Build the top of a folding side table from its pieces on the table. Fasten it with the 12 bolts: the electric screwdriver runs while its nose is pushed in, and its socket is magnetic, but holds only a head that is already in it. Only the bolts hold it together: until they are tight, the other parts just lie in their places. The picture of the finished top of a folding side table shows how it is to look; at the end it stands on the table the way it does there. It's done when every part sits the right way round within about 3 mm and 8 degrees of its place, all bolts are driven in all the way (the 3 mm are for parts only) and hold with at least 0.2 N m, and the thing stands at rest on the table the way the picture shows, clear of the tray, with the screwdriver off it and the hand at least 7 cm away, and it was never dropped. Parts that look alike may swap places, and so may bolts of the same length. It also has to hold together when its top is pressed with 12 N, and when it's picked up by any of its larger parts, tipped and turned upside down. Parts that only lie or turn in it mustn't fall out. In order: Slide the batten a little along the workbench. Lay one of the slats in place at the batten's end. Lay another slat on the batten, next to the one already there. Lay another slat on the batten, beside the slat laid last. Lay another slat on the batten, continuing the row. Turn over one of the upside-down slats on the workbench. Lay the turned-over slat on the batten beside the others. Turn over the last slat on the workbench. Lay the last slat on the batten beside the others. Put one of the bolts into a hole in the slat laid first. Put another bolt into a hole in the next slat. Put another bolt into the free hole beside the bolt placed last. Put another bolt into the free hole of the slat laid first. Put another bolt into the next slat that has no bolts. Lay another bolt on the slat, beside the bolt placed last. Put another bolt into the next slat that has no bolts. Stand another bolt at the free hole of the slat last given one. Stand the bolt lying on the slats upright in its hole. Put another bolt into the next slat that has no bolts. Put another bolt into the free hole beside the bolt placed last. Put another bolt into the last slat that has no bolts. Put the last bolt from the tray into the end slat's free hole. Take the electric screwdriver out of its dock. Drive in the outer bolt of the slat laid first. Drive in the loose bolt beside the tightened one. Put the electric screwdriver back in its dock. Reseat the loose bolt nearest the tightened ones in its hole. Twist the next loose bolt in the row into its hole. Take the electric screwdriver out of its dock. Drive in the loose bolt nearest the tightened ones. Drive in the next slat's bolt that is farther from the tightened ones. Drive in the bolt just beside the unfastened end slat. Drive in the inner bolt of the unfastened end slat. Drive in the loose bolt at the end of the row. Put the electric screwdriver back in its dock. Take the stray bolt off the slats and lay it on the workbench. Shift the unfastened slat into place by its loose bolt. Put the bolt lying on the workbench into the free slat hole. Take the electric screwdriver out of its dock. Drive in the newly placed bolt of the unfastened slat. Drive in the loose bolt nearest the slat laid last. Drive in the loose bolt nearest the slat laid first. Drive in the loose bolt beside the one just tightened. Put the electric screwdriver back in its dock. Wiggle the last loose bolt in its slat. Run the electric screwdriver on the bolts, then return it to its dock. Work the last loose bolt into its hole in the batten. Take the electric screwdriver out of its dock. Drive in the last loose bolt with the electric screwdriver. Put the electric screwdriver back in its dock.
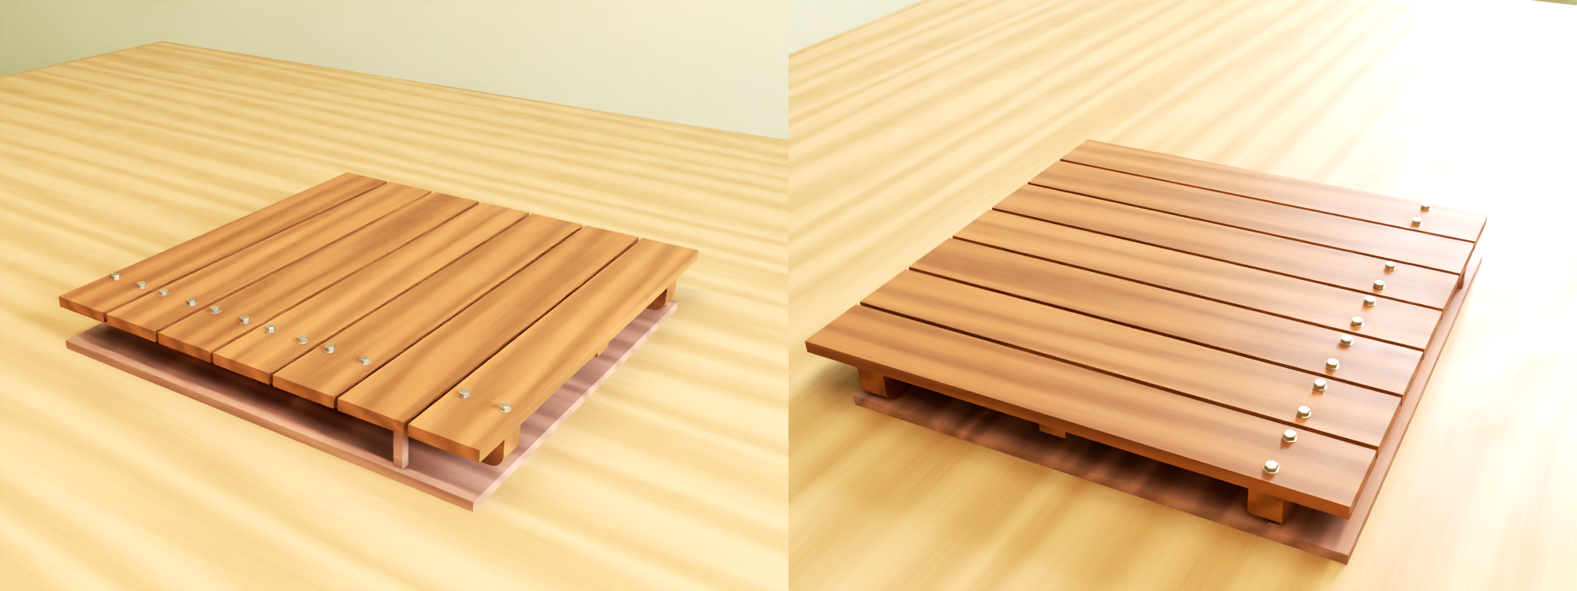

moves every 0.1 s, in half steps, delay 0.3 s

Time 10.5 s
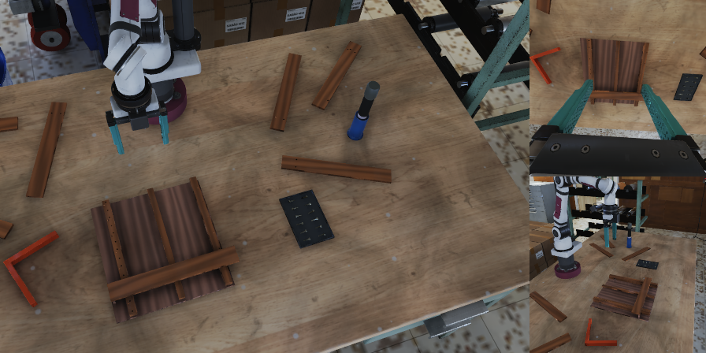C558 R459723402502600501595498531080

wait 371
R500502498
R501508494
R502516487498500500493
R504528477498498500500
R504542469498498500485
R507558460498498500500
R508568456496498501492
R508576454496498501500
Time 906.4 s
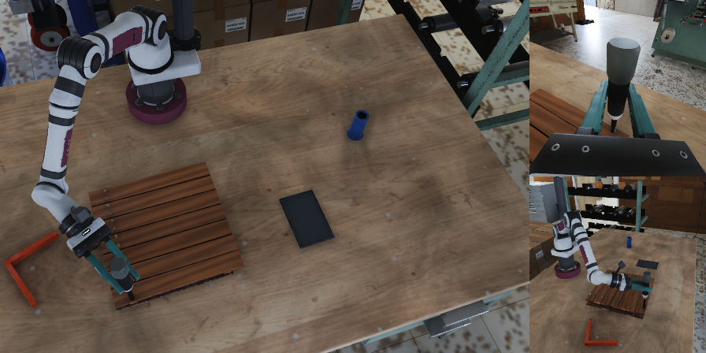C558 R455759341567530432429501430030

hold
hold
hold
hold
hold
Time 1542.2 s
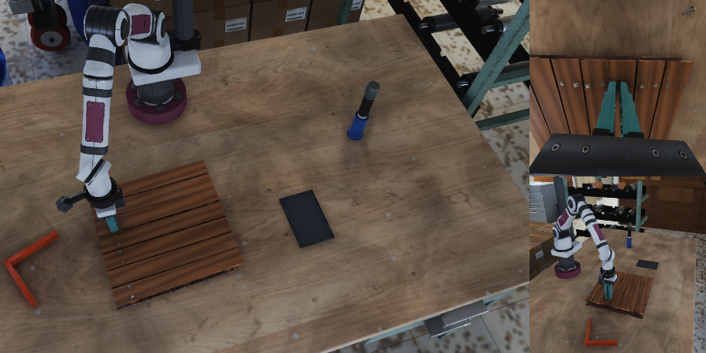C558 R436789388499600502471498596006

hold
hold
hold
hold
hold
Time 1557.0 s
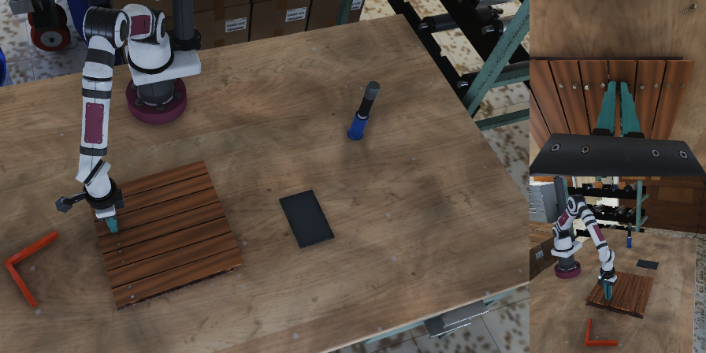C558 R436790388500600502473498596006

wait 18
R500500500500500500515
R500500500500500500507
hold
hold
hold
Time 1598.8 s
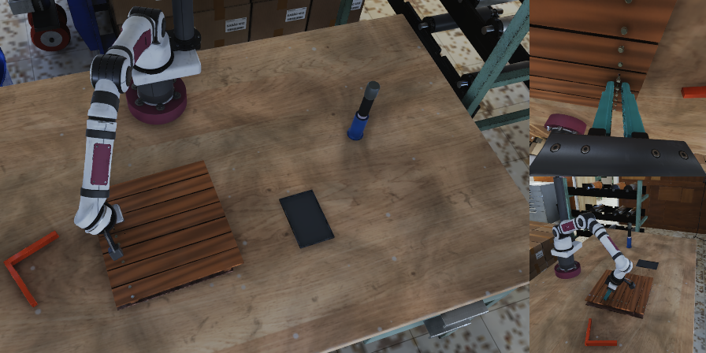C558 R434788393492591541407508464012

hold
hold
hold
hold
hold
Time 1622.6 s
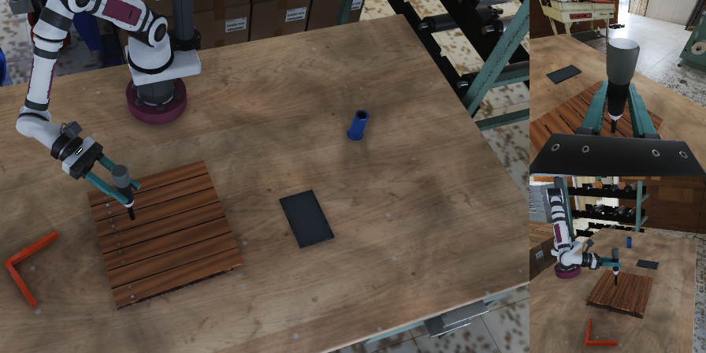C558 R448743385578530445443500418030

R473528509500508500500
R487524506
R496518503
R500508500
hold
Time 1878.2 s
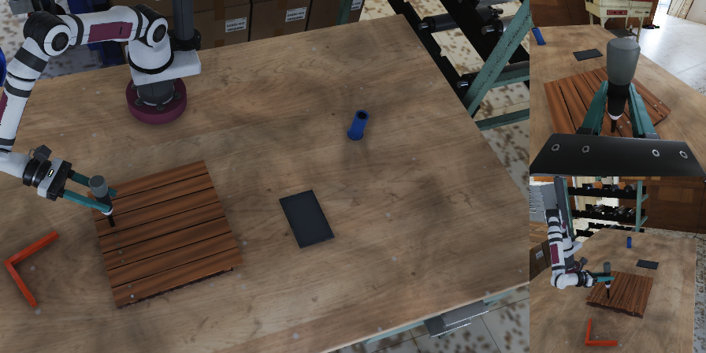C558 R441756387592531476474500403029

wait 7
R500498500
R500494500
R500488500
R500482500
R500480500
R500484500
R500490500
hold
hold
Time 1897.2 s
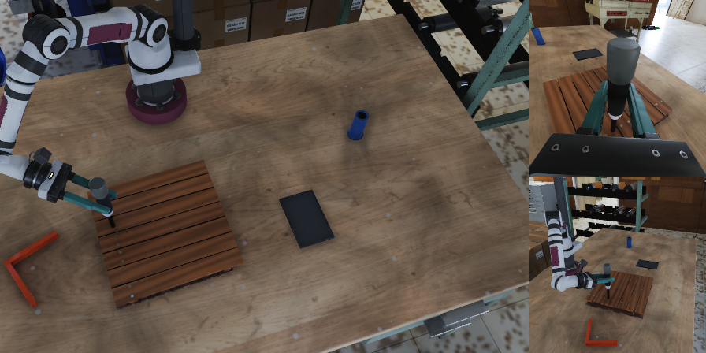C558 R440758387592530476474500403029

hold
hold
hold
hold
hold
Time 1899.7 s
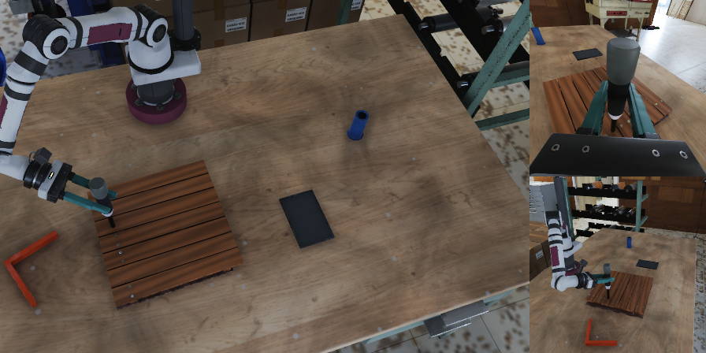C558 R440758387592530475474500403029

hold
hold
hold
hold
hold
hold
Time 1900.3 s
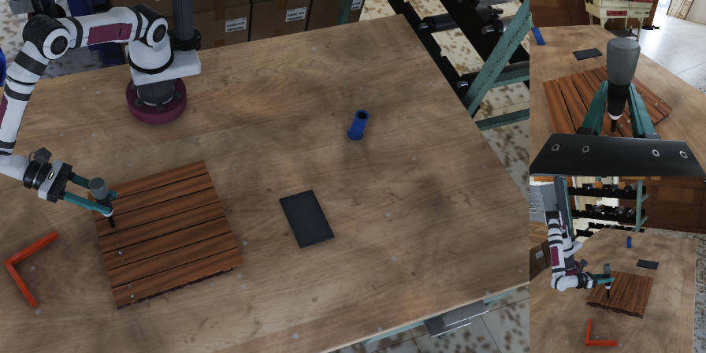C558 R440758387592530476474500403029

hold
hold
hold
hold
hold
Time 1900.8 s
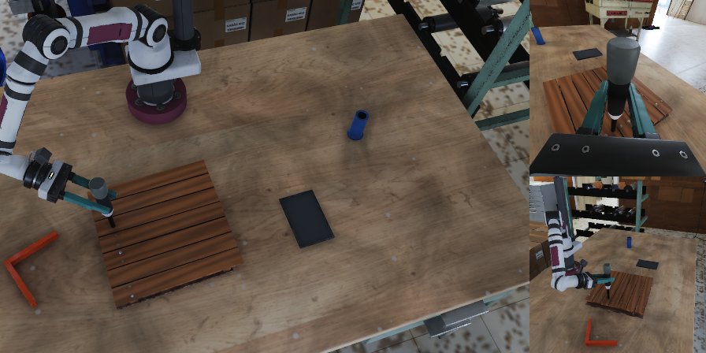C558 R440758387592530476474500403029

hold
hold
hold
hold
hold
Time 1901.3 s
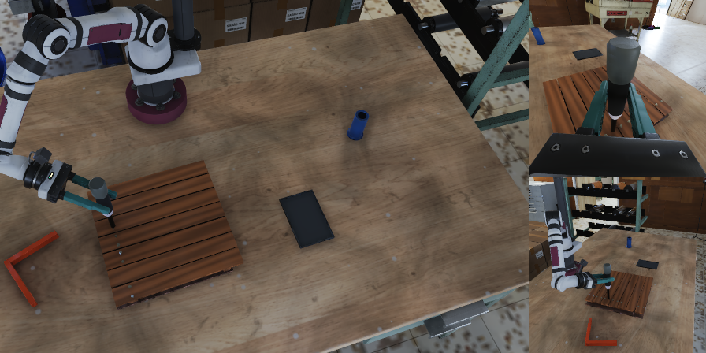C558 R440758387592530476474500403029

hold
hold
hold
hold
hold
hold
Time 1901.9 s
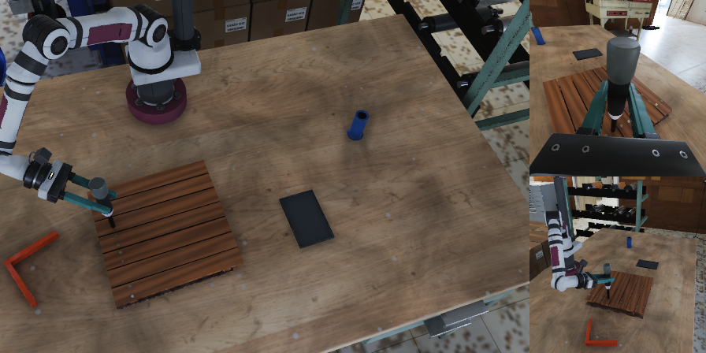C558 R440758387592530476474500403029

hold
hold
hold
hold
hold
hold
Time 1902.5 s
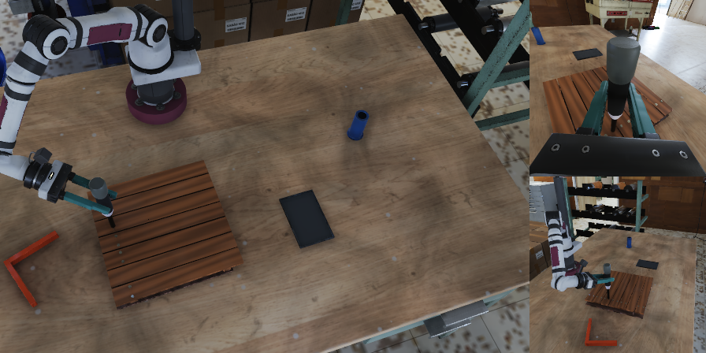C558 R440758387592530476474500403029

hold
hold
hold
hold
hold
hold
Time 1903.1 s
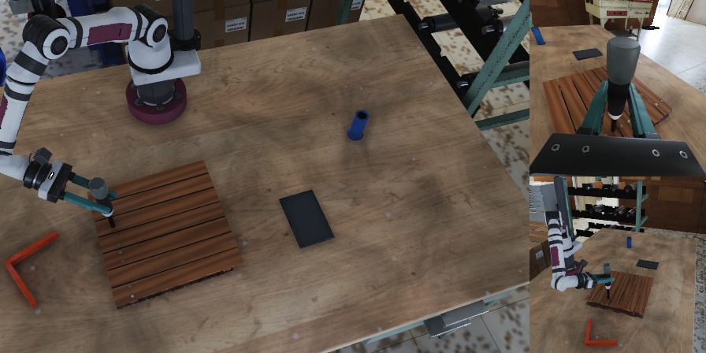C558 R440758387592530476475500403029

hold
hold
hold
hold
hold
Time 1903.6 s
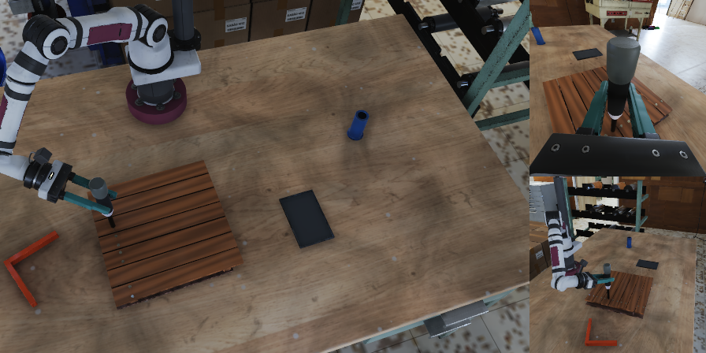C558 R440758387592530475474500403029

hold
hold
hold
hold
hold
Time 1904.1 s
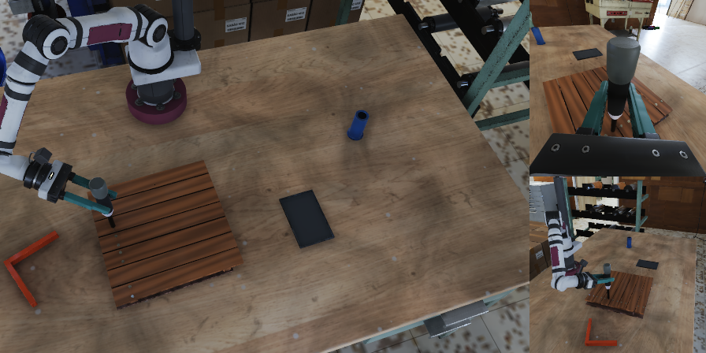C558 R440758387592530475474500403029

hold
hold
hold
hold
hold
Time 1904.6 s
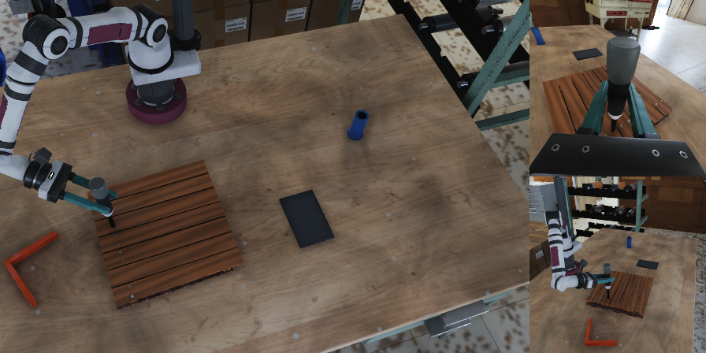C558 R440758387592530475474500403029

hold
hold
hold
hold
hold
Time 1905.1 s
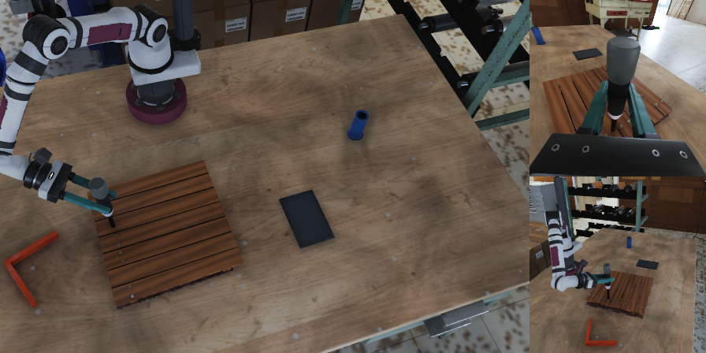C558 R440758387592530475474500403029

hold
hold
hold
hold
hold
hold
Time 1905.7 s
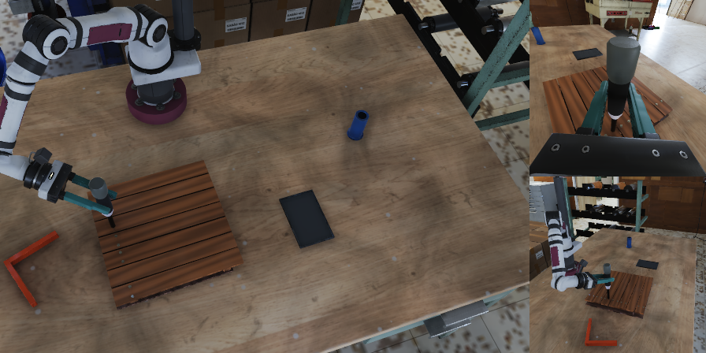C558 R440758387592530476474500403029

R500502502
hold
R500500500
R500500500
R500500500
R500500502
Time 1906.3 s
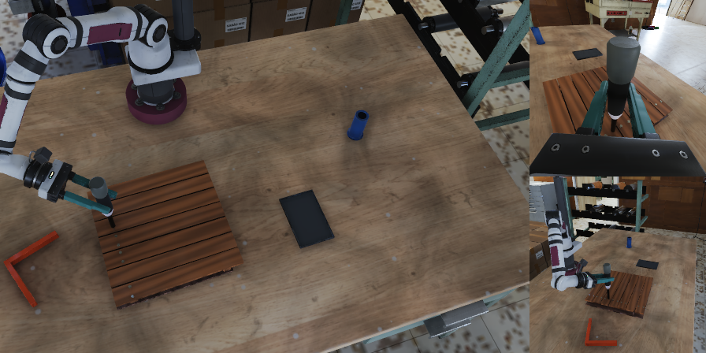C558 R440758387592530475474500403029

R500500502500494502500
R500500502500490502500
R500498502500492500500
hold
R500494500
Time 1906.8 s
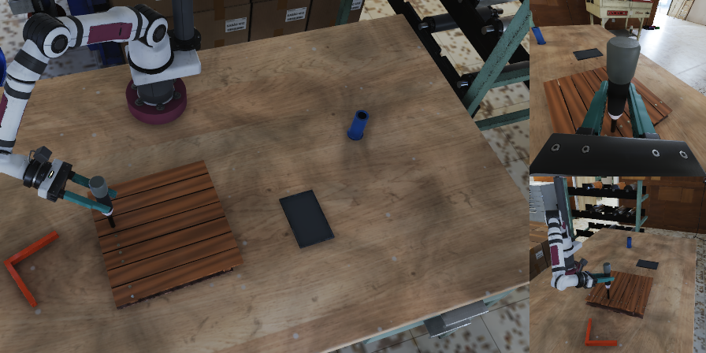C558 R441757387593531478477500403029

hold
R500494500
R500496500
hold
hold
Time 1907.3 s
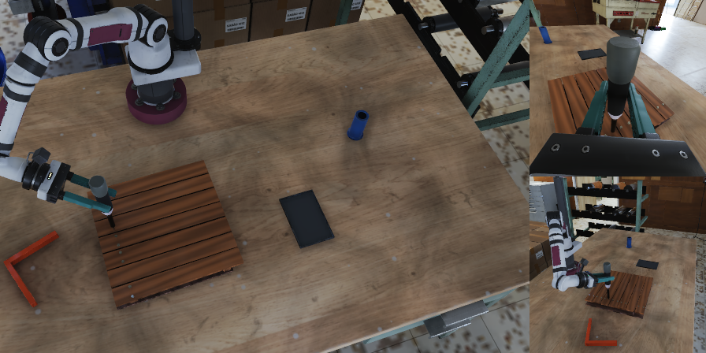C558 R441756388593531480479500402029

R500498500
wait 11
R500494500
R500490500
R500482500
R500478500
R500480500
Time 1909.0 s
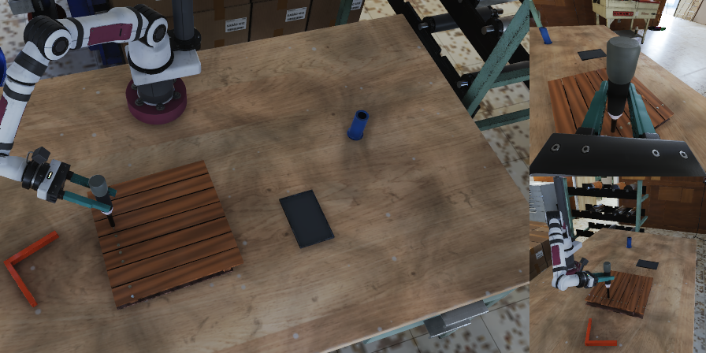C558 R441755388593531480479500402029

R500486500
R500492500
hold
hold
hold
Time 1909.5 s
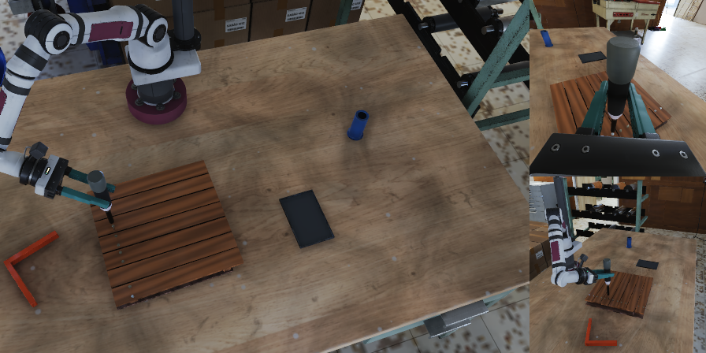C558 R441751388593531480479500402029

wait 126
R500500498500506500500
R499502496500512500500
R497504496500520500500
R497506496500528500500
R499506494500532500500
R499506492500532500500
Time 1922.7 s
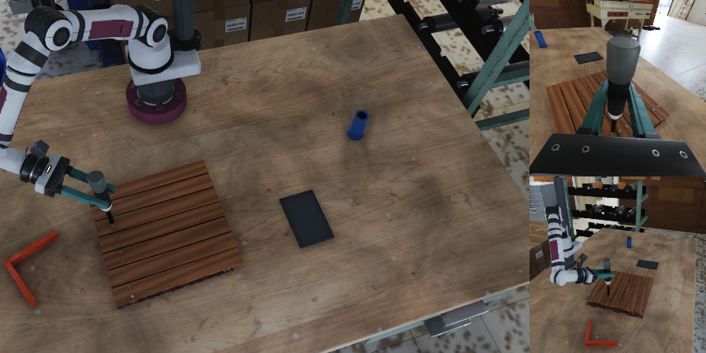C558 R441752387591531472471499404029

R497506494502532500500
R495508495502532500500
R495506495500532500500
R495506497500530502500
R496506499500524502500
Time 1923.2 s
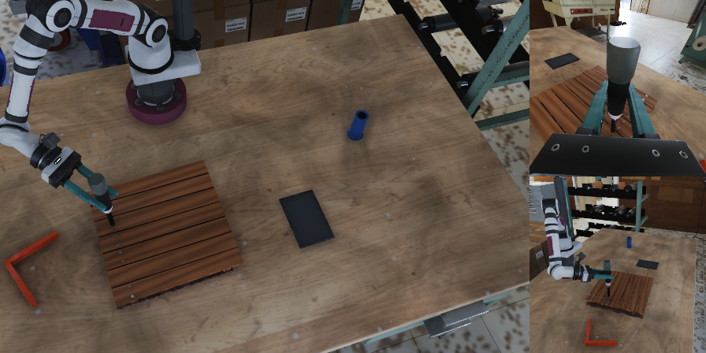C558 R440754385578531446443500418029

R498504498502516500500
R498502500500508500500
hold
R500498500500500500500
hold
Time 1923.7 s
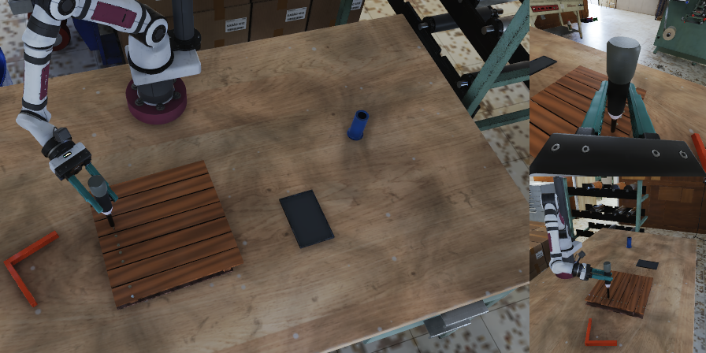C558 R439755384566531432428500430029

hold
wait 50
R500502500
R502504500
R502504500
R500504500
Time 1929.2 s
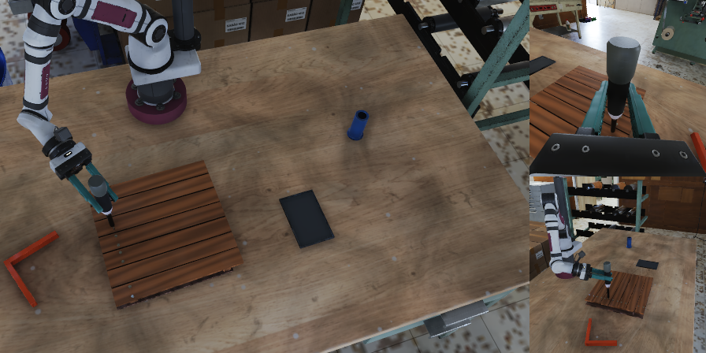C558 R439756384566531432428500430029

R500504500
R498502500
R500504502
R500506502
R500506500
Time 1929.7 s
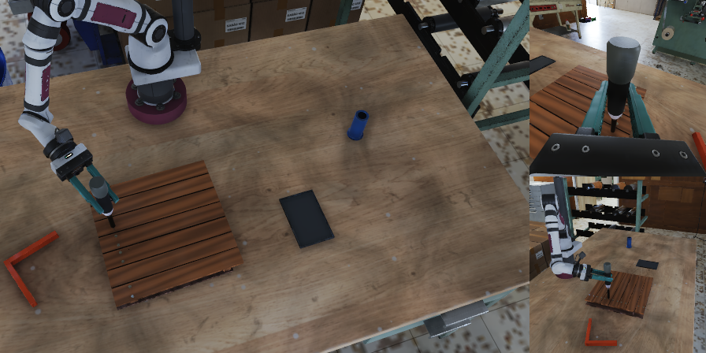C558 R439757384566531432428500430029

R500506500
R500508500
R500510500
R500510500
R500510500
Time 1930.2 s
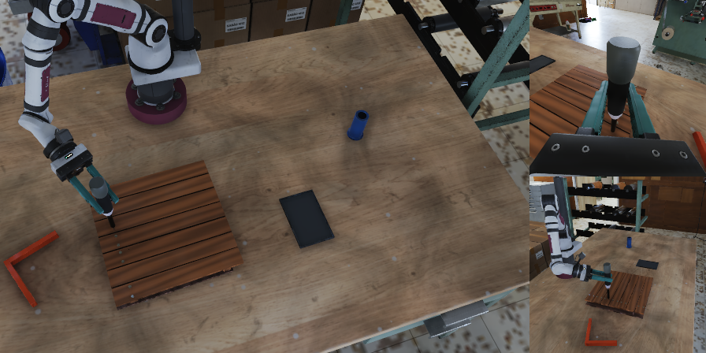C558 R439757385566531432428500430029

hold
R502508500
hold
hold
R502504500
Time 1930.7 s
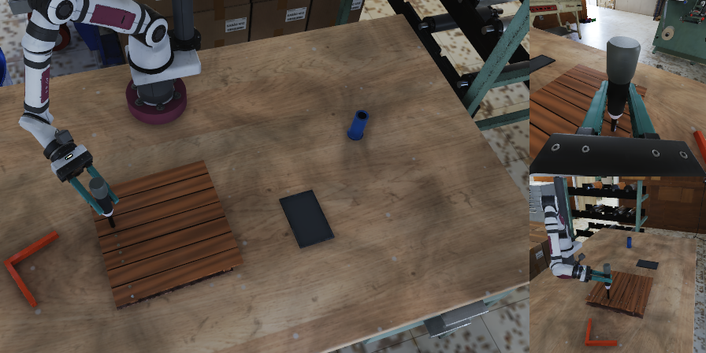C558 R439758385566531432428500430029

R502502500
R500500500
R500498500
R502500500500494500500
R502502502500488500500
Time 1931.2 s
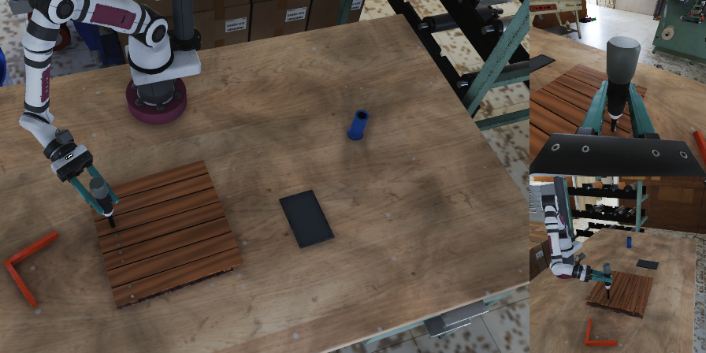C558 R439757385566531432428500430029

R502502502500484500500
R502504502500484500500
R502506502
R502508502
R502510500
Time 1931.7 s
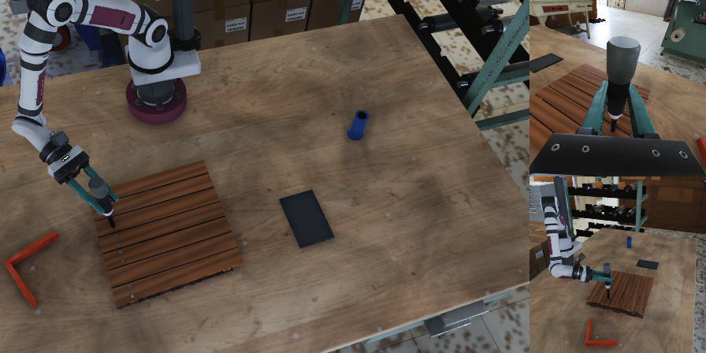C558 R439757385573531439436501423029

R502510500500500500500
hold
hold
R502508500
hold
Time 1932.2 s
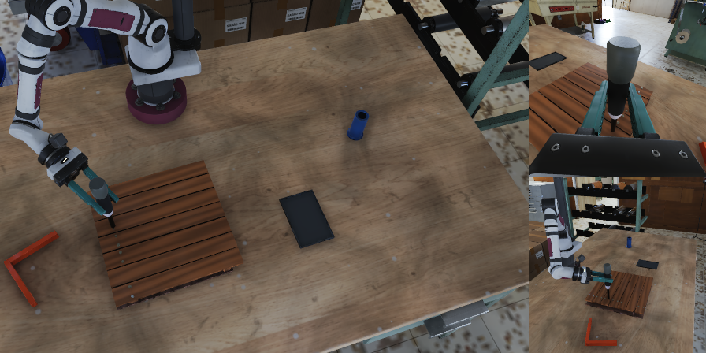C558 R439758385574531440437500422029

R502504500
R502502500
R502500500
R502498502
R502500502500494500500
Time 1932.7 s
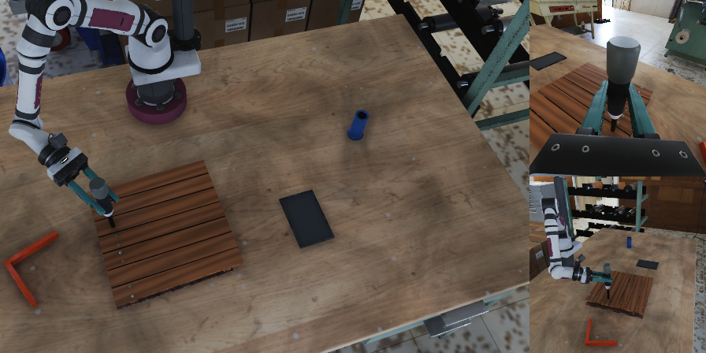C558 R439758385574531440437500422029

R502502502500486500500
R503504504500484500500
R503504504500486500500
R502506502500490500500
R502508502
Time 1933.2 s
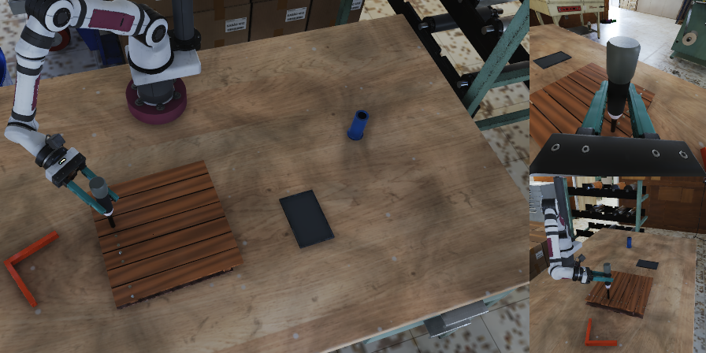C558 R440757385578531446443500418029

R500510500
R500510500
hold
hold
hold
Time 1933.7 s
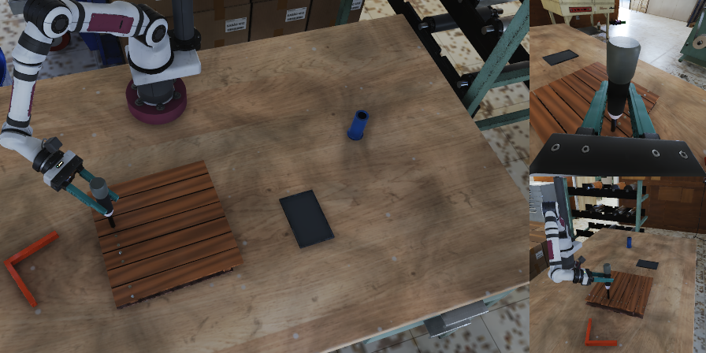C558 R440758386581531450447500415029

hold
R502506500
R502502502
R502500502
R502500500
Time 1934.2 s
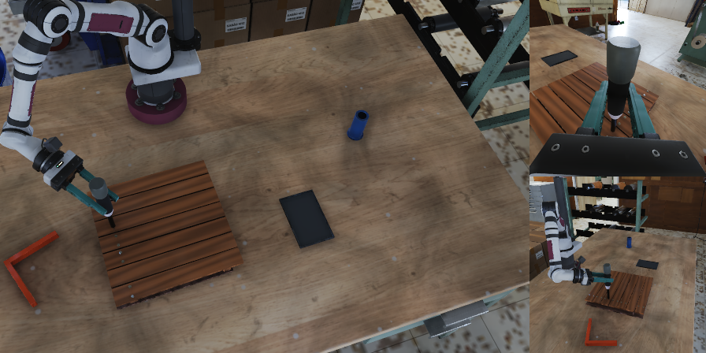C558 R440758386581531449447500415029

R502500502500494502500
R502502502500486500500
R503502504500484500500
R503502504500484500500
R502504502500490500500
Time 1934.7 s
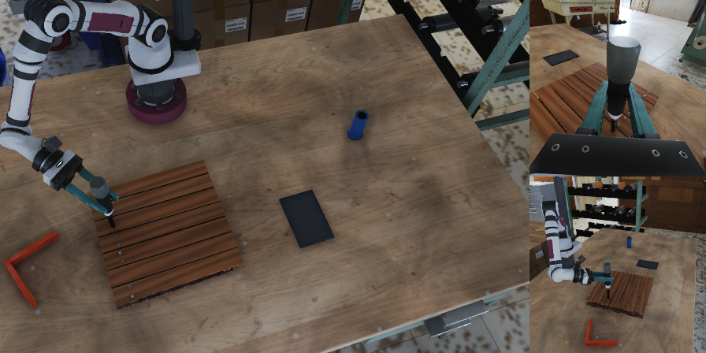C558 R440757386583531453451500413029

hold
hold
hold
hold
hold
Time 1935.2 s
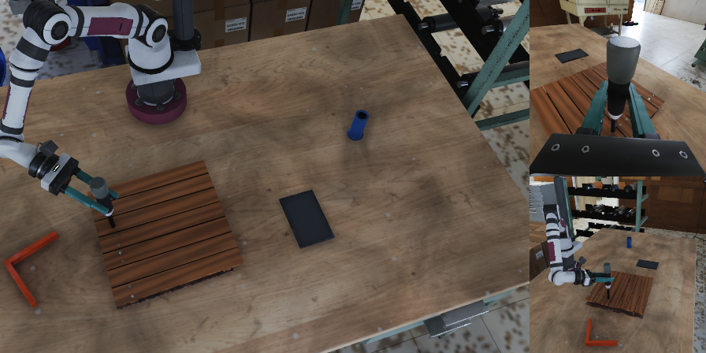C558 R440757386586531460458500409029

R500506500
R500508500
R500510502
hold
R502508500
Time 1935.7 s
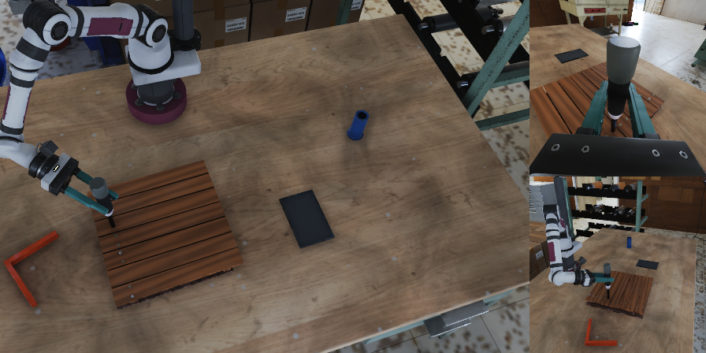C558 R440758386586531460458500409029

hold
hold
R502506500
R502504500
R502500500
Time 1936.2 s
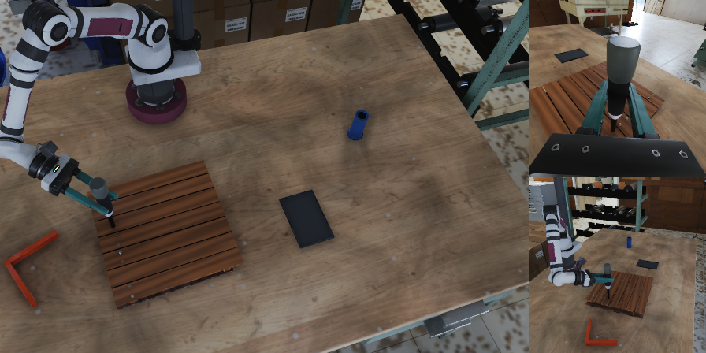C558 R440758386586531460457500410029

R502498502
R502500502500496500500
R502502502500490500500
R502502502500486500500
R503504504500486500500
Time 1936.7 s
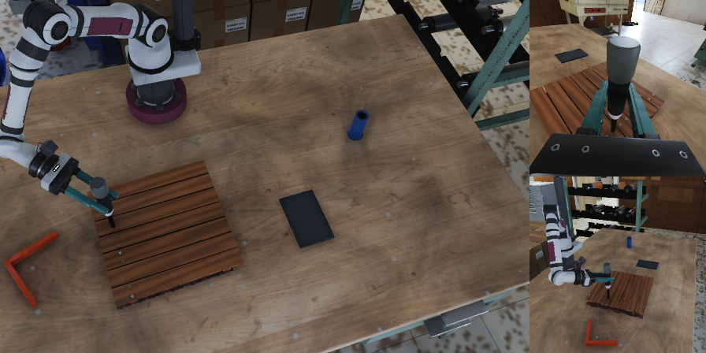C558 R440757386587531460458500409029

R501506504500488500500
R500508502500492500500
R502508502
R502508500
R500508500
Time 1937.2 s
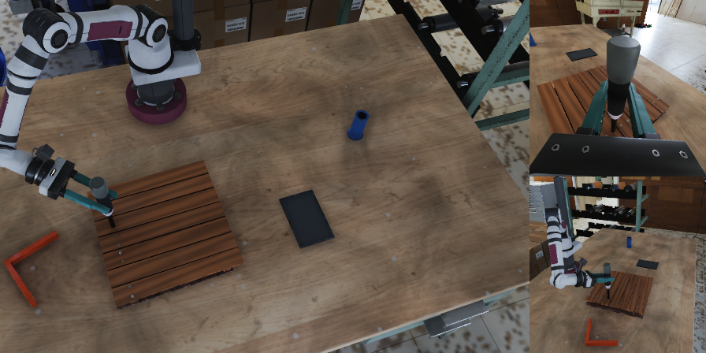C558 R440758387590531471469500405029

R500508500
hold
hold
R502506502
R502504502
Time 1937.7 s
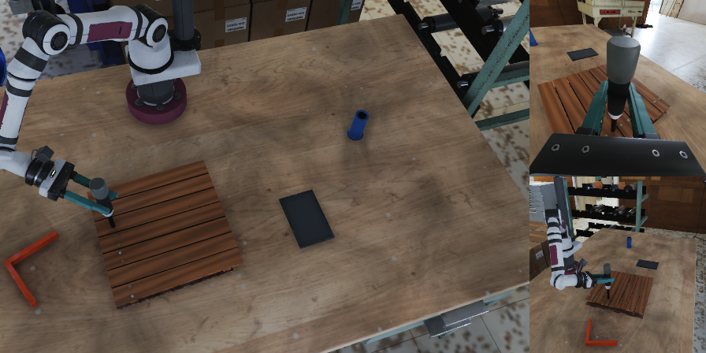C558 R440758387591531470469500405029

R502500502
R500498500
R500500502500498500500
R500502502500490500500
R503502504500486502500
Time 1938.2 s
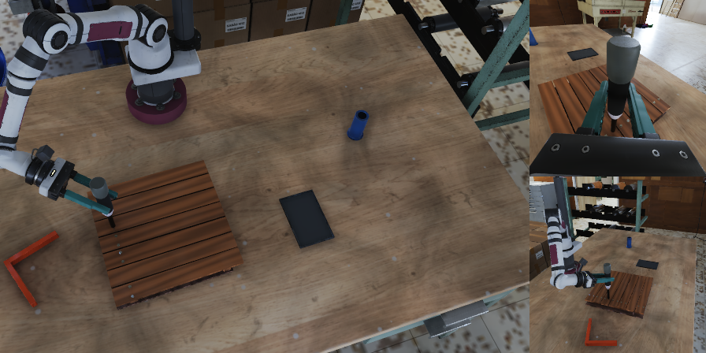C558 R440757387590531471469500405029

R503504504500484502500
R501504504500486500500
R500508502
hold
R502508500
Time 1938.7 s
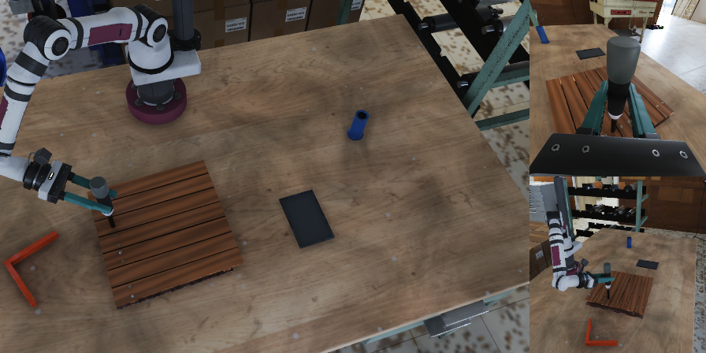C558 R441757387593531481480500402029

R502510500
hold
hold
hold
hold
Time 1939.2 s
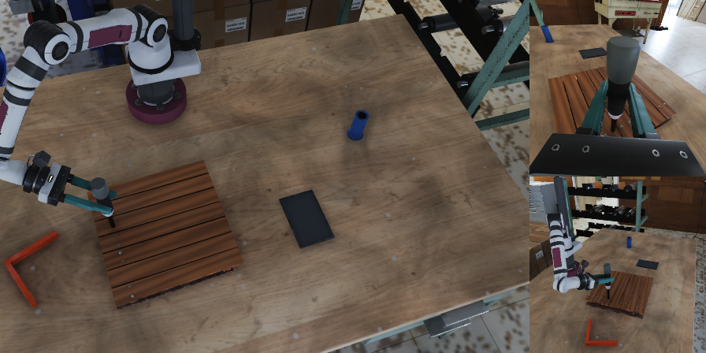C558 R441758387593531482481500402029

R502504502
R502500502
R502498500
R502500500500496500500
R500500502500490500500
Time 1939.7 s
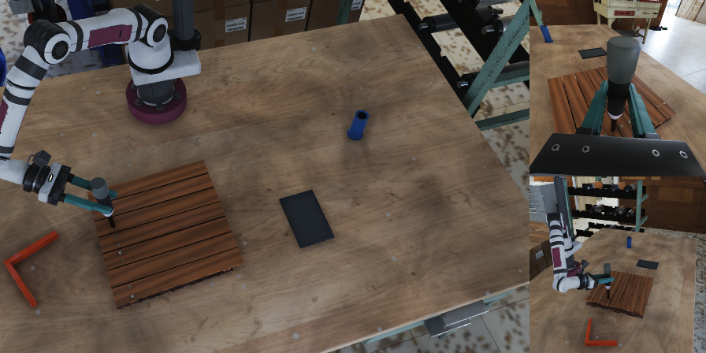C558 R441758387593531481480500402029

R501502504500488500500
hold
hold
hold
hold
